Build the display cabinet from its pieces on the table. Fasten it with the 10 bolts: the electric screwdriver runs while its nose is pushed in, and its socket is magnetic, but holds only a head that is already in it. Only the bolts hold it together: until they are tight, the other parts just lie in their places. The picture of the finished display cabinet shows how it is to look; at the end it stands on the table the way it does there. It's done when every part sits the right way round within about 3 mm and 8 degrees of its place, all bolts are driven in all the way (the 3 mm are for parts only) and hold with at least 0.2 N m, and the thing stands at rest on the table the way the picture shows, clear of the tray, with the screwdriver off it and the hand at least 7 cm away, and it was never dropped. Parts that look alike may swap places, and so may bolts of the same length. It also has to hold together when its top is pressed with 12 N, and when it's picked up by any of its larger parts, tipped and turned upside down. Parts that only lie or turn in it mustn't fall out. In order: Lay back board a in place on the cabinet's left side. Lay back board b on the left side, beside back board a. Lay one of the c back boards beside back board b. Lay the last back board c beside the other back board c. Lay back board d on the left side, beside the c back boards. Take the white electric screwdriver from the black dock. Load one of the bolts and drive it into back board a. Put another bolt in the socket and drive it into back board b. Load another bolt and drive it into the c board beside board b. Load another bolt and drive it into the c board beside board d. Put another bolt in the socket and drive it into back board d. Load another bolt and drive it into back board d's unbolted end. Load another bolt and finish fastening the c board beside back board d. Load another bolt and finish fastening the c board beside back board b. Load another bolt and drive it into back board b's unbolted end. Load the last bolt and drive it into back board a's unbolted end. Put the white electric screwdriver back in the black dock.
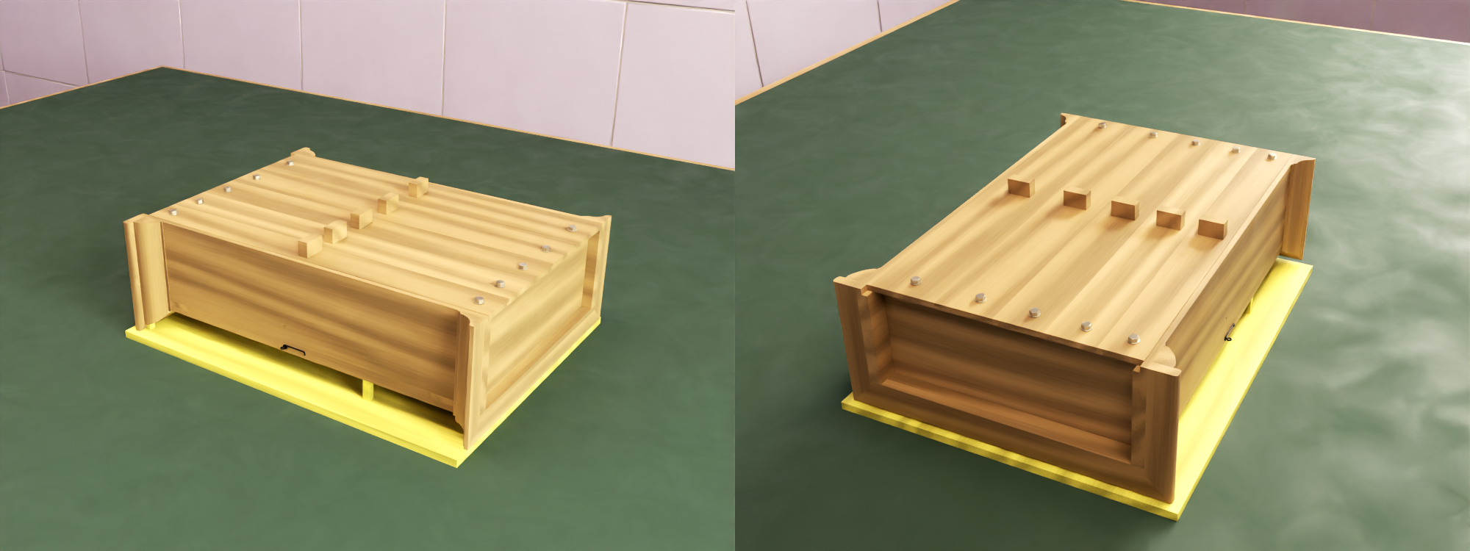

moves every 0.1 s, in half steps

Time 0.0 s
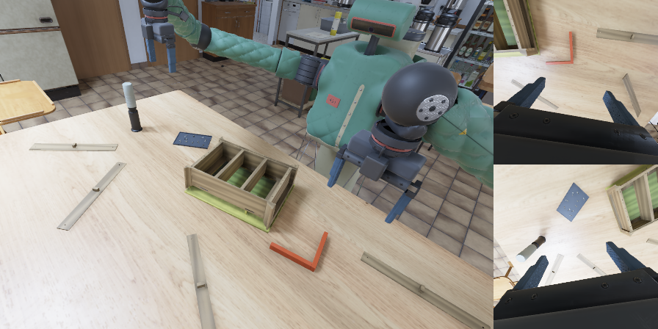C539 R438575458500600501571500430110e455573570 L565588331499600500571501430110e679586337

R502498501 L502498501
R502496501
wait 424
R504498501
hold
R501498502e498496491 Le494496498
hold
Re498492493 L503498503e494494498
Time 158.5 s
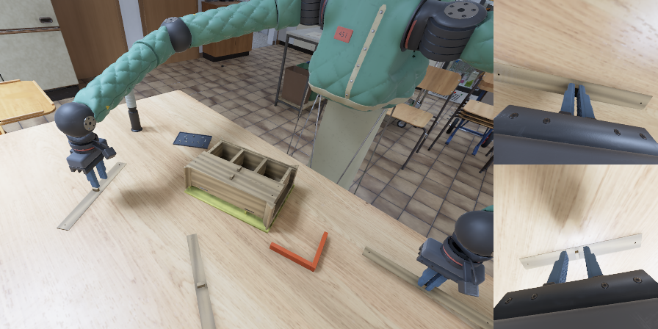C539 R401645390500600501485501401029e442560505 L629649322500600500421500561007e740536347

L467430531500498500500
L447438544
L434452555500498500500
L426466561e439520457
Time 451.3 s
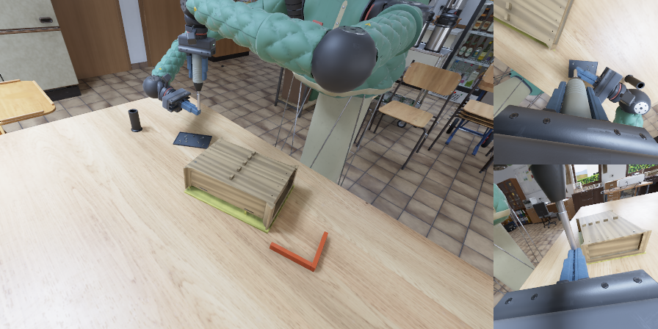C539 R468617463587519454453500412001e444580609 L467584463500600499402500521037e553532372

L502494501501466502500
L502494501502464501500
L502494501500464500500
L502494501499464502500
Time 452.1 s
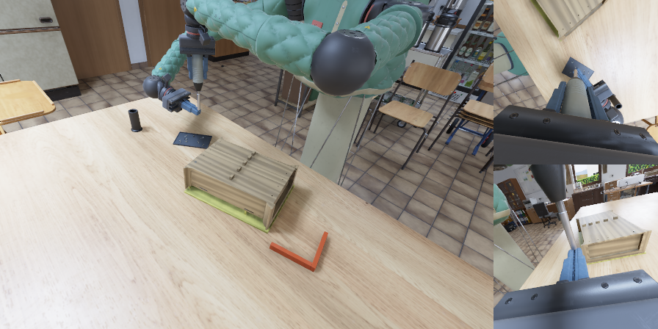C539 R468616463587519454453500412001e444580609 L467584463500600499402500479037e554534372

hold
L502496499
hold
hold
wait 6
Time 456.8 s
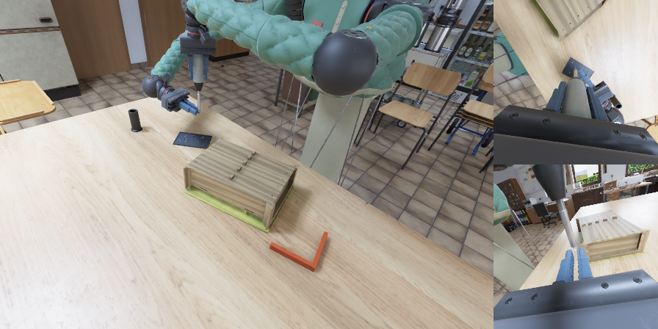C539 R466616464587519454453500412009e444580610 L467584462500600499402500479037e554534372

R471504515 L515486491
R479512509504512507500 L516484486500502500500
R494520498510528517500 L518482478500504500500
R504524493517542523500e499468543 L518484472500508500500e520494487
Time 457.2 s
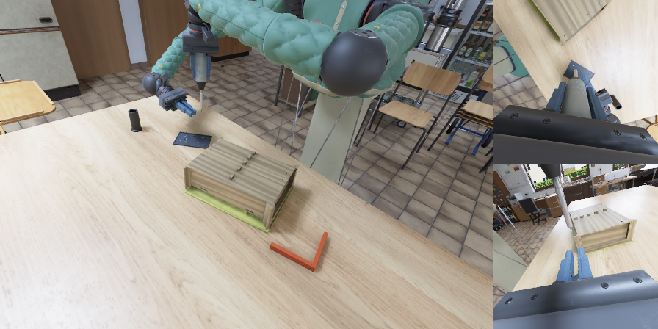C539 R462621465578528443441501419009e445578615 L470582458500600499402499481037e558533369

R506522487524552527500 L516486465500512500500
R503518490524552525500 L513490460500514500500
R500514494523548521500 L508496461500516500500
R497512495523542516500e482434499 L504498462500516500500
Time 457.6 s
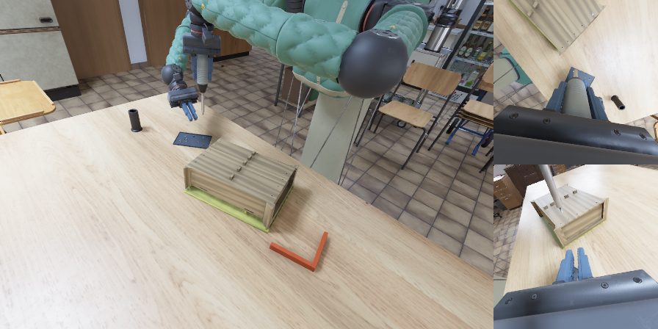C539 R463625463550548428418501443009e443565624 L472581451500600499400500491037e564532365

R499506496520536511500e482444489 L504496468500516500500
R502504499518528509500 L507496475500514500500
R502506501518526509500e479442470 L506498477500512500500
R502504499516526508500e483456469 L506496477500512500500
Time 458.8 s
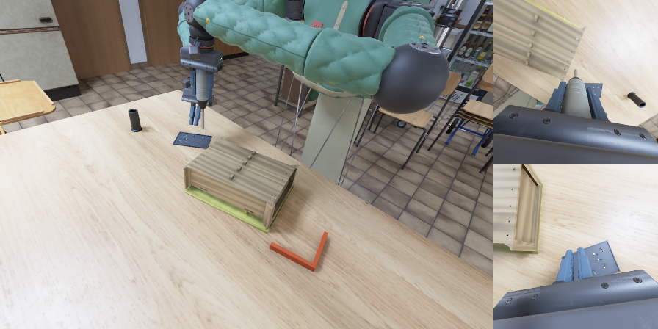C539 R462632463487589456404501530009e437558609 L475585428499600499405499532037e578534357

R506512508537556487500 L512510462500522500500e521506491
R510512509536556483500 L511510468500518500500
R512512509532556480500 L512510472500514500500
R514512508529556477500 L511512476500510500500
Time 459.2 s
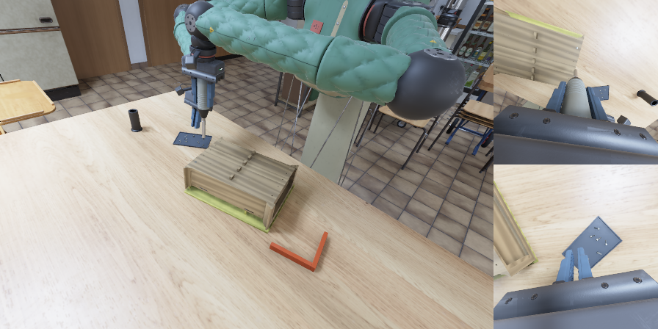C539 R463635464487597482422501563009e436560594 L477588422499600499410500543037e584535355

R514510508528556472500e500516444 L509510482500508500500
R513510506523556475500 L508510486
R508508502510556486500 L505510489
R508508500503556495500 L503510495
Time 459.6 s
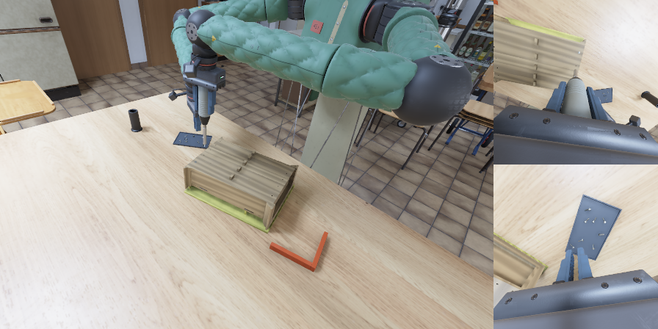C539 R464638464500600500461500592009e436564587 L478592418499600500411500547037e587537354

R506510502500556500500 L502506501
R504510499499556502500e504520491 L501502502
R504510501500556500500
R504510501500556500500
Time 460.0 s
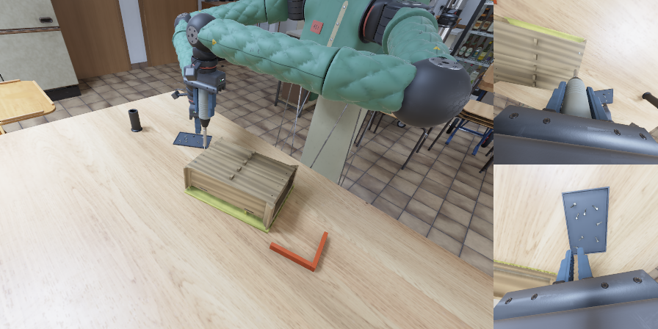C539 R465641464500600500503500600009e437568587 L478594418499600499411500546037e587538354

R504512501500556500500
R504512499500556500500
R504512501500556500500
R504512501500556500500e508522494
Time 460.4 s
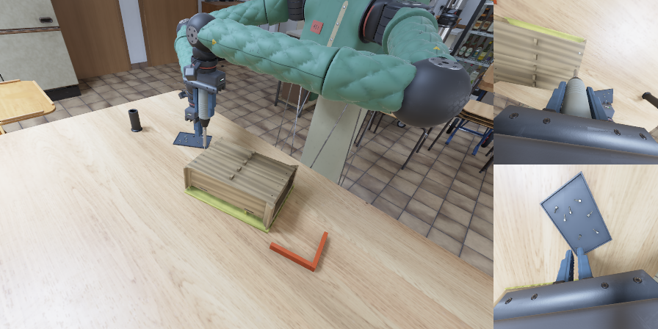C539 R464644464501600501545499589009e439574588 L478594418499600499411500546037e587538354

R504514499500550500500
R504514499499546502500
R503514503499542502500
R505512503500536500500
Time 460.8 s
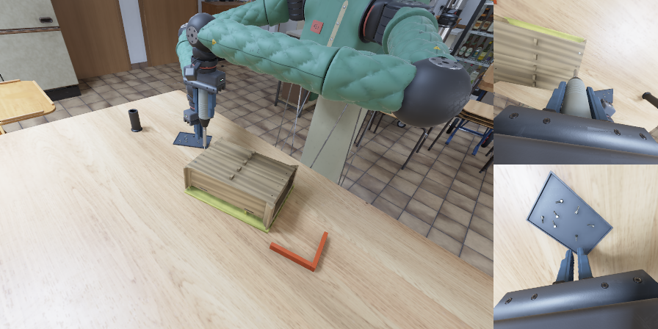C539 R465648465500600501573500569009e441578588 L478594418499600499411500546037e587538354

R503512503500526500500
R501512502500516500500
R501516502500508500500
R502514501
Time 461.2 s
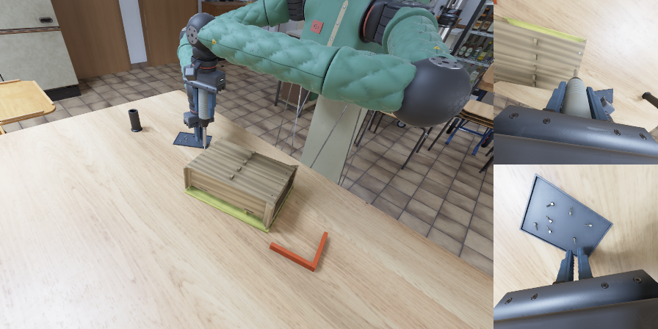C539 R465651465500600501580499560009e442581588 L478594418499600499411500546037e587538354

hold
hold
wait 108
R499500502 L502498501
R498504506 L500504500
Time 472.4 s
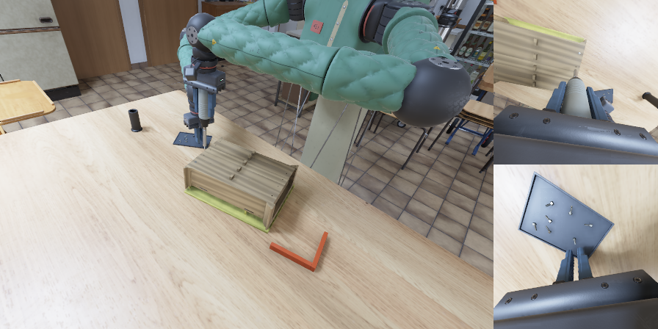C539 R465652465500600501579499561009e442582588 L478594417499600499411500546037e587538354

R497510510 L500510500
R497514512500502500500 L500516500
R498516508 L500518500
R501514504e501504496 L500516500
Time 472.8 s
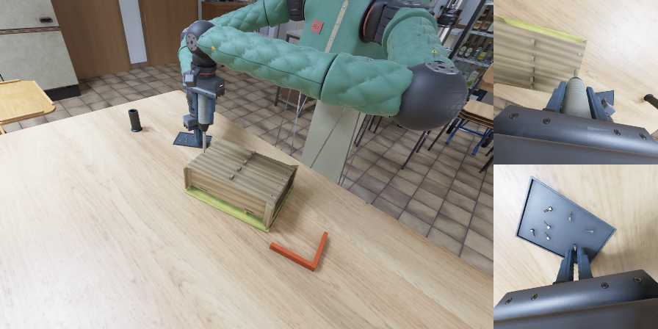C539 R464655467500600501580499560009e443583590 L478598417499600499411500546037e587540354

R501510502 L502510501
L503504503
R501498502500500500491 L503500505
L498498501
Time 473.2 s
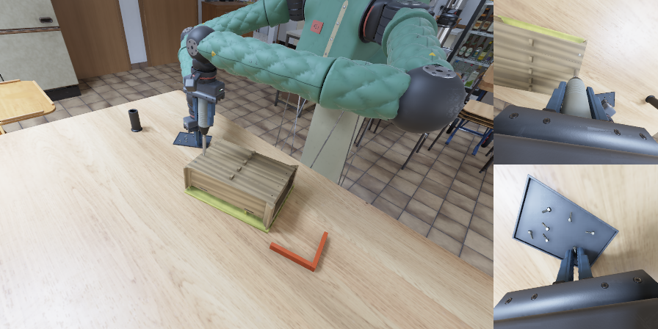C539 R464657467500600501580499560009e443583590 L478601417499600499411500546037e587541354

L496496499
L502496499
R502498501 L508494502499502502500
L505494505
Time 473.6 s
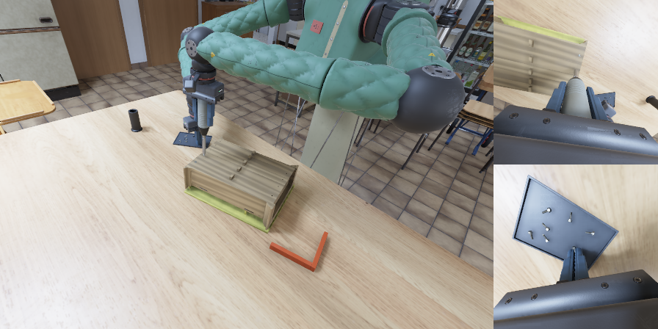C539 R464657467500600501580499560001e443583590 L478601417499600499412500547037e588541354

L498496506
L498496499
L499494496e495498503
Re500504494 L504494499
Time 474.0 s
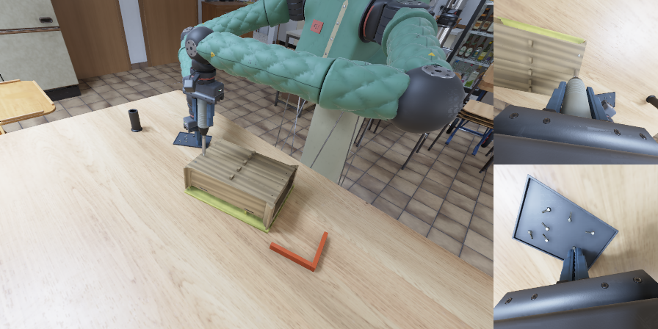C539 R464657467501600501580499560001e443582590 L477601417499600499412500547037e587541354

L507496504e496502501
L505498503
L498490499
hold
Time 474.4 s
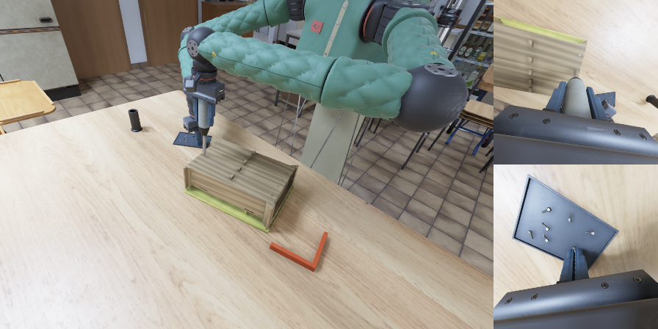C539 R464657467500600501580499560001e443582590 L478601417499600499412500547037e588540354

hold
hold
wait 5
R502494501 L502498501
R502486501 L501502502
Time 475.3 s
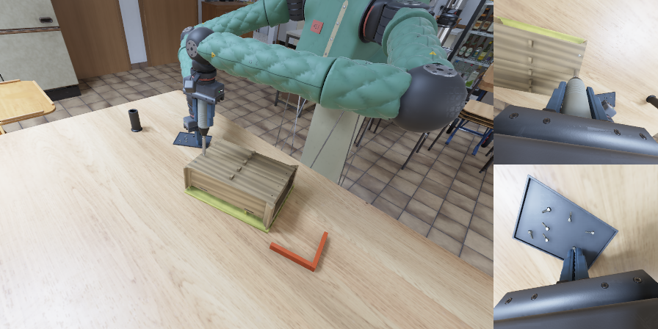C539 R464656467500600501580499560001e442582590 L478601417499600499412500547037e588541354

R502474501 L501504502
R500460500499496502500 L501502502
R500458500500484500500 L501504502
R500466500500468500500 L501506504
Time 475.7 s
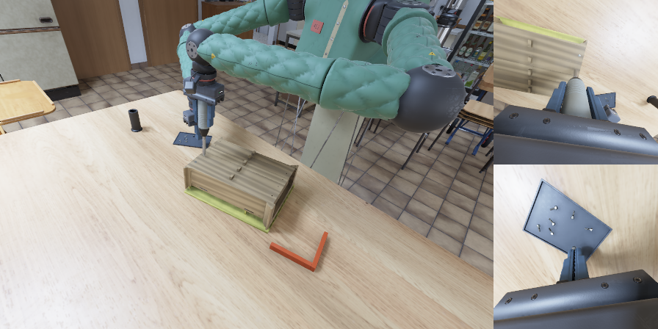C539 R464650466500600501576500564001e441579590 L478602417499600499412500547037e587541354

R498474501500456500500 L501506504
R498476501500450500500 L501506502
R498474501500448500500 L501506502
R498476501500446500500e490474491
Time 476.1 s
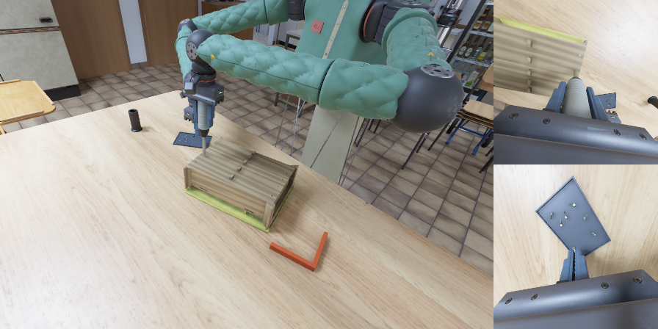C539 R464644466500600500543500590001e439574590 L478603417500600499412500547037e587541354

R495478503500446500500
R495478503500444500500
R495480503500444500500
R495480505500446500500
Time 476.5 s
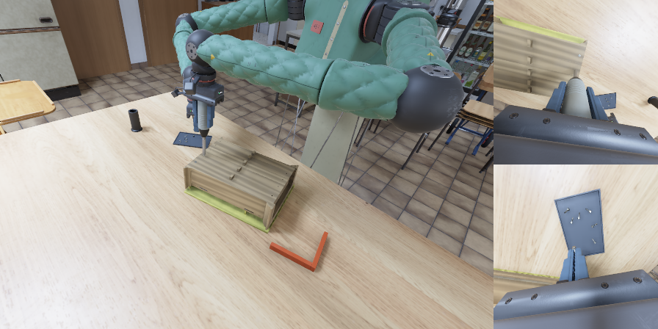C539 R463640466500600500502500600001e437569590 L478603417500600499412500547037e587541354

R495480505500444500500
R495480503500444500500e493476494
R495484505500446500500
R493484504500446500500
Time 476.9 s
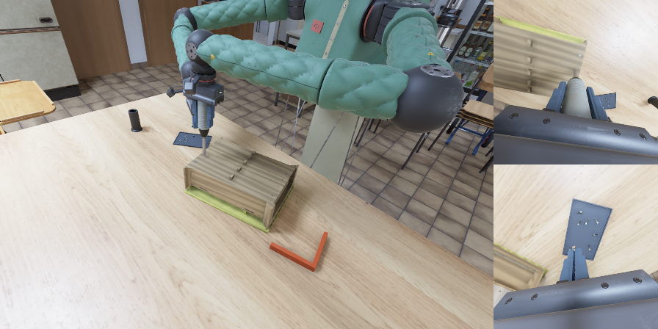C539 R462637467500600500460500592001e436563590 L478603417500600499412500547037e587541354

R491484504495446505500
R487482501487446517500
R484482500479446525500
R486482496472444526500e499484541
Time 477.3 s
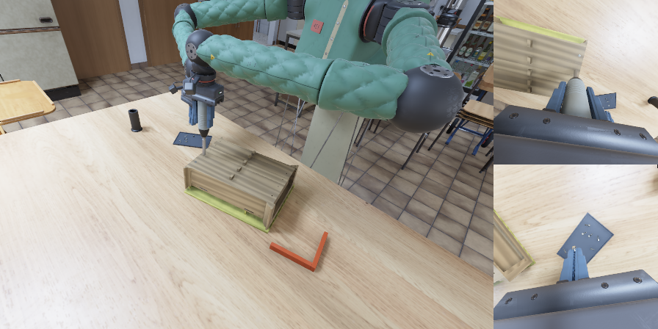C539 R459633467489598487426501567001e436559595 L478603417500600499412500547037e587541354

R488484497471446523500
R489484495468446520500
R489482493465446515500
R491482494464444511500e513496568
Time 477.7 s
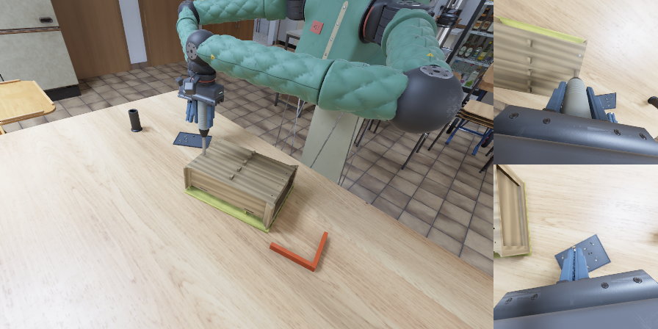C539 R457630466487590458405500530001e437557609 L478603417500600499412500547037e587542354

R495482495463444507500
R497480495462444504500
R499482496465450501500e508476539
R499482496472458497500
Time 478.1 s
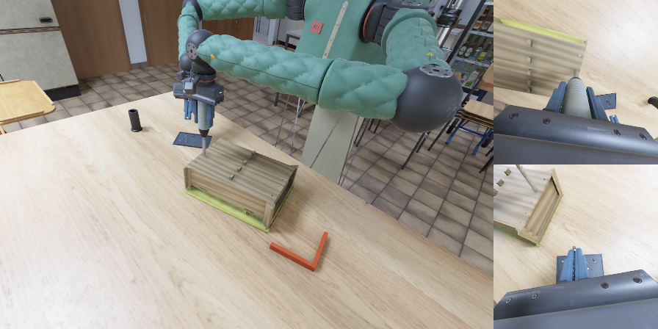C539 R456626465507575434400500491001e440554623 L477603417500600498412501547037e587542354

R499484498476464496500
R501486498479468494500
R503484497479468494500e509532506
R505484497479468492500
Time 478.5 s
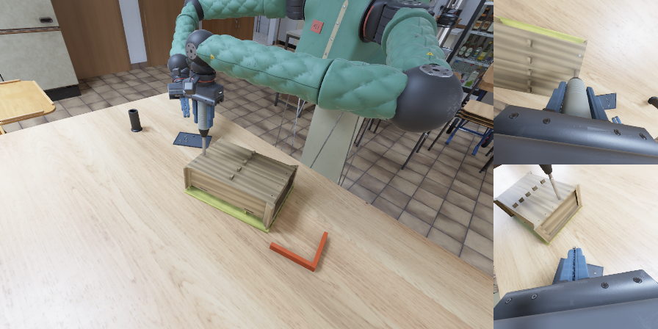C539 R456624465527563427406501466001e441553627 L477603417500600498412501547037e587541354

R507482498479468492500
R514480495478464490500
R520480493475454485500 L502502501501500502500
R525480492472450480500e517600459
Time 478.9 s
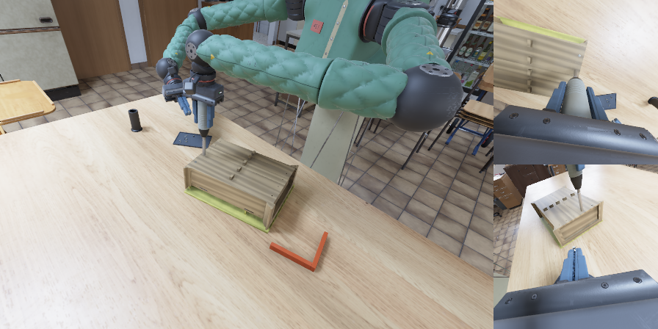C539 R458620465554546430421501439001e445567626 L477603417500600498412501547037e587541354

R529482493473450476500
R530486496477454477500
R528488497482460481500
R528492497488466482500
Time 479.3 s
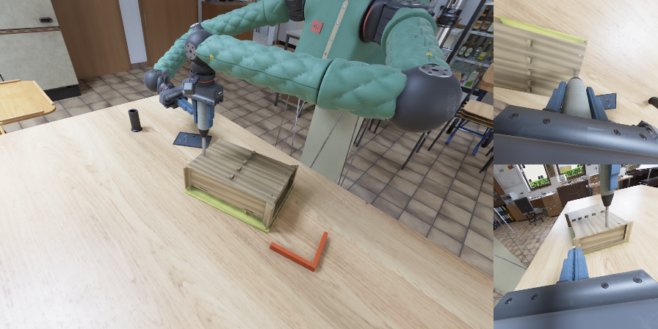C539 R463617464580525446444500417001e447582616 L477603417500600499412501547037e587541354

R524492496491474485500
R522494494494484492500
R520496493
R514498495500498500500
